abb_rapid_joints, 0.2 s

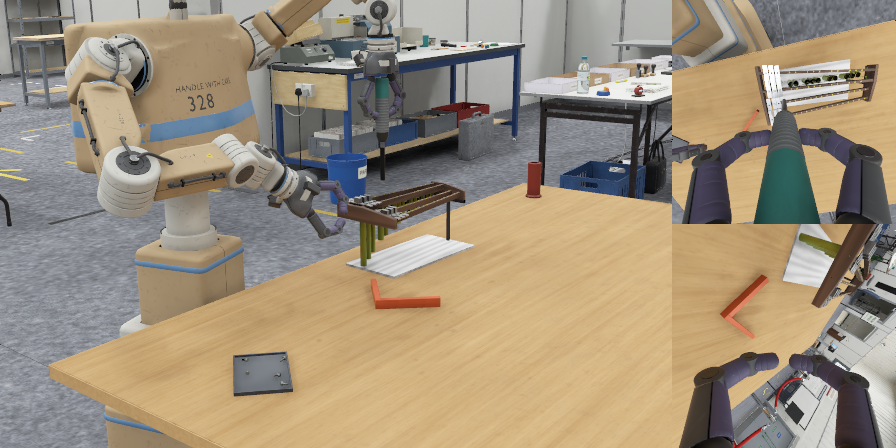R joints 47 40 -70 119 -28 -34 42, 410 -43 186, 49 67 -56, -9 68 73, 10, tips 0 -14 130, 0 13 130. L joints 133 24 -119 102 -72 35 49, 386 219 345, 0 0 -100, 42 91 0, 24, tips 0 21 130, 0 -19 131. Torso joints 542. Base. Camera 1088 -1554 640, -40 87 -27, 91 41 -3
T_ROB_R: MoveAbsJ [46.7,40.1,-70.2,119.1,-28.2,-34.4,41.6], vmax, fine, tool0;
T_ROB_R: g_MoveTo 9.8;
T_ROB_R: Set_thumb [0.0,-13.6,129.8];
T_ROB_R: Set_index [0.0,12.8,130.3];
T_ROB_L: MoveAbsJ [133.2,23.7,-118.8,102.5,-72.2,35.5,49.5], vmax, fine, tool0;
T_ROB_L: g_MoveTo 23.6;
T_ROB_L: Set_thumb [0.0,21.4,130.3];
T_ROB_L: Set_index [0.0,-18.8,130.8];
Set_torso [541.9];
Set_base [0.0,0.0,0.0];

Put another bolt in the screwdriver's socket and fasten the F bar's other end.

T_ROB_R: MoveAbsJ [51.9,45.2,-71.9,120.2,-33.7,-30.2,27.1], vmax, fine, tool0;
T_ROB_R: Set_thumb [0.0,-13.2,130.0];
T_ROB_R: Set_index [0.0,12.9,130.3];
T_ROB_L: MoveAbsJ [133.3,23.7,-118.8,102.4,-72.3,35.6,49.4], vmax, fine, tool0;
T_ROB_L: g_MoveTo 8.8;
T_ROB_L: Set_thumb [0.0,8.2,122.4];
T_ROB_L: Set_index [0.0,2.8,117.8];
Set_base [0.0,-0.1,0.0];
